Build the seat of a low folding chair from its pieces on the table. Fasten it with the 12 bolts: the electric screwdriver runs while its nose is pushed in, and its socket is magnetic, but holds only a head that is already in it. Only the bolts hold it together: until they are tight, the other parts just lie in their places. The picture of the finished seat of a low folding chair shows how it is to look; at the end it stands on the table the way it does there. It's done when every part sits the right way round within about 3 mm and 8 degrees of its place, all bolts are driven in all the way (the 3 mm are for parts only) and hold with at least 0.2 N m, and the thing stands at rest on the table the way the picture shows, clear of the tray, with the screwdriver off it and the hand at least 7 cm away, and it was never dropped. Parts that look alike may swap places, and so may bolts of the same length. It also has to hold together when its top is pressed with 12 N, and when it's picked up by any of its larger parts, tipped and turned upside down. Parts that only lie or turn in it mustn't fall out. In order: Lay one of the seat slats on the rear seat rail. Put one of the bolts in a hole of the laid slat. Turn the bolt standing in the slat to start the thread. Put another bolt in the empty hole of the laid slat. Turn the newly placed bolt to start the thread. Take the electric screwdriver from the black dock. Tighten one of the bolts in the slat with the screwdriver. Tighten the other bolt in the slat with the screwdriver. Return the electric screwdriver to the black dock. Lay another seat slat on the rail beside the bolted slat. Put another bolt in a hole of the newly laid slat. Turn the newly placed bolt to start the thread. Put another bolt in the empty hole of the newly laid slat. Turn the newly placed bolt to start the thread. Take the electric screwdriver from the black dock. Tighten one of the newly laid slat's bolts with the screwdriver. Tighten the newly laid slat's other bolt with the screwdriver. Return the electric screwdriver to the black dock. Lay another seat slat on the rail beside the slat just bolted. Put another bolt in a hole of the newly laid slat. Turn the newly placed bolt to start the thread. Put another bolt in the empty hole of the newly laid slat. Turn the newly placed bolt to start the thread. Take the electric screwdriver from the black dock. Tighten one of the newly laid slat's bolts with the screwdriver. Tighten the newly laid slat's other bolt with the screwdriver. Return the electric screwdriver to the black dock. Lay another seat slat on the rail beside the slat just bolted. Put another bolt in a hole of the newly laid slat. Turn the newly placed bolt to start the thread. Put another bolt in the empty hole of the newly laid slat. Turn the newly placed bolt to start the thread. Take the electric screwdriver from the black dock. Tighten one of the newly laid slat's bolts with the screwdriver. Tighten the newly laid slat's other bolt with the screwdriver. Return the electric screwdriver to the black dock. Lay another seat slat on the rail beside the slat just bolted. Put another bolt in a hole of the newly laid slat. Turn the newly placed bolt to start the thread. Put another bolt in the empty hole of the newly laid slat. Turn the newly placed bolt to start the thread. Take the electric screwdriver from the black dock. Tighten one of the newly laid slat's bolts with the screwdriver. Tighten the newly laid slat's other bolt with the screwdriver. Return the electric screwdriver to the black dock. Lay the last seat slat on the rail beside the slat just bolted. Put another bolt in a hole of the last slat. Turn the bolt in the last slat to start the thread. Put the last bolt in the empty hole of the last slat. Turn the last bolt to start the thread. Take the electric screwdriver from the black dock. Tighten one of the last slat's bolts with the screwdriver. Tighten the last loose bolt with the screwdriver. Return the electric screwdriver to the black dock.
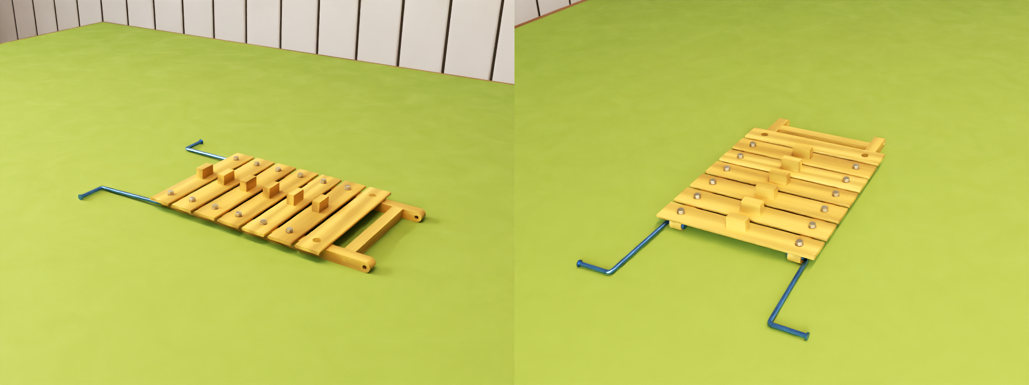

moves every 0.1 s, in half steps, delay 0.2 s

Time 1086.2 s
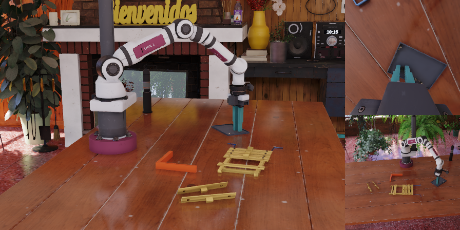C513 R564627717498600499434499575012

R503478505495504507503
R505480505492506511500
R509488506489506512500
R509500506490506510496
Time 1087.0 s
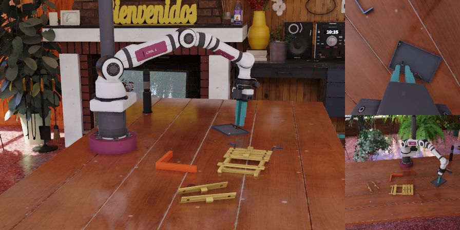C513 R567623719487599491439499579011

R500506498
hold
hold
hold
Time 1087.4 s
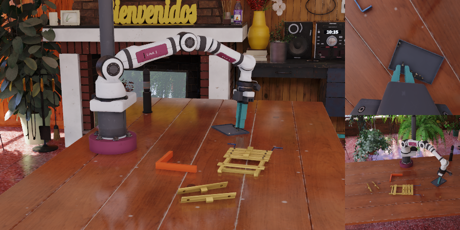C513 R567625718487599491439499579011

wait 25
R500502500
R500504500
R500506502
R502508502500502500500
R502508500
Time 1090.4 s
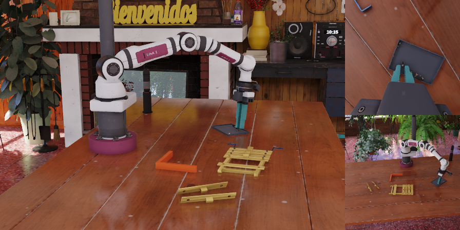C513 R567626718487599491439499579011

R500508500
R500508500
R500506500
R500504498
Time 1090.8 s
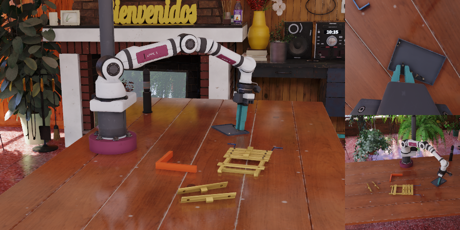C513 R567627719487599491440499580011

hold
hold
R500502500500500500497
R500502500500500500497
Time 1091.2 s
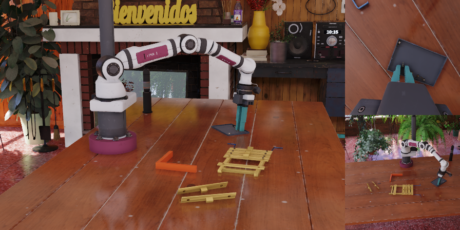C513 R567628719487599491440499580011

R500502500500500500497
R500502500500500500497
hold
hold
hold
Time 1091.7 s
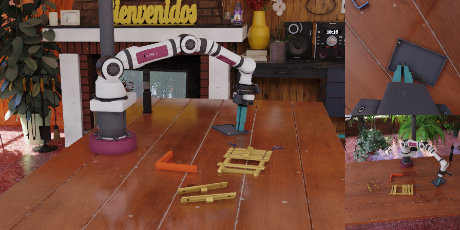C513 R567628719487599491440499580006

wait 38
R500500500
R498498500
R498494500
R498488500
R498482491498494502500
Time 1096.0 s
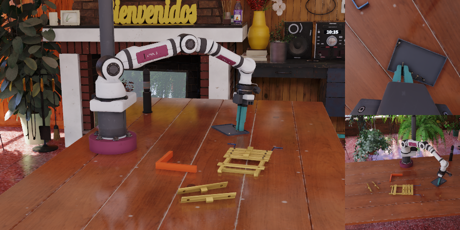C513 R567628719487599491440499580006

R496480479497484504500
R491480462494468509500
R483478444491452515500
R477480430488436520500
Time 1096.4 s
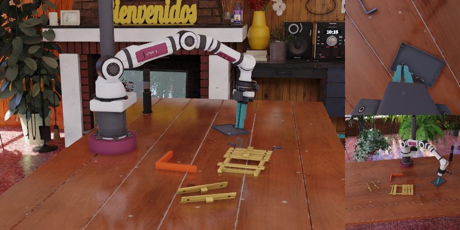C513 R566624715486598489434499575006

R475484422487424526500
R477488420488418530500
R483488423487416536500
R486490428488418540500
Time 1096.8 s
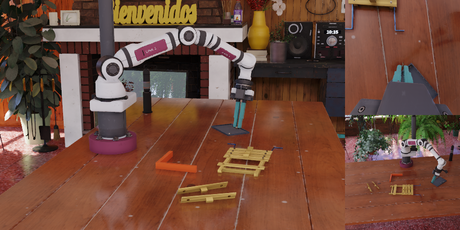C513 R560620698481594471404489527006

R487492432491420543500
R487494434493422547500
R488492438492424551500
R487492440493426554500
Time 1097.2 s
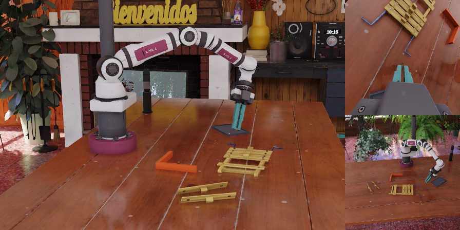C513 R557618685477586455409464478006

R485490440495428556500
R483492440496430560500
R485494440497434565500
R487494440497438565500
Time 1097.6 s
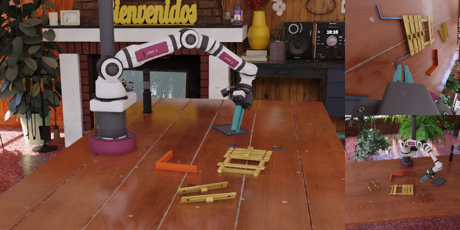C513 R553616670474573437460432438006

R488494438499438567500
R488496438501442569500
R488496436500444573500
R485496434499446575500
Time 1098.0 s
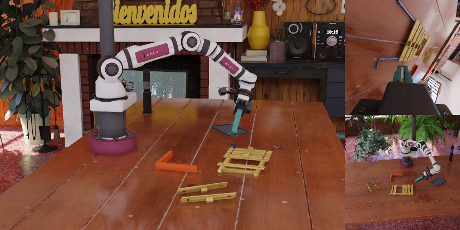C513 R551614656472560425525429434006

R483496431501450576500
R483498429501454576500
R482502425501456576500
R483508431501464567500
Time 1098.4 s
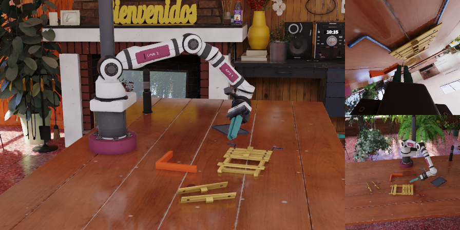C513 R548613641472546416579460453006

R485512442502472553500
R489516461501482537500
R496520479500488520500
R500520492
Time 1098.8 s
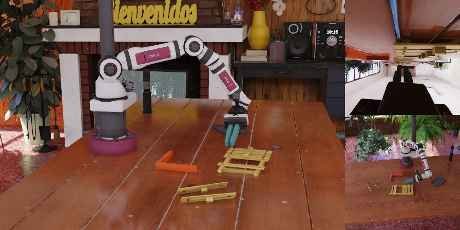C513 R546615630474538411595494470006

R501516496500498502500
R500510498
R500506500
hold
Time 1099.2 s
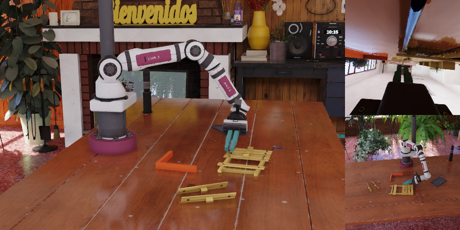C513 R546619628475536410596500473006

hold
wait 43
R502502500500500502500
R502504502499500504500
R500506502
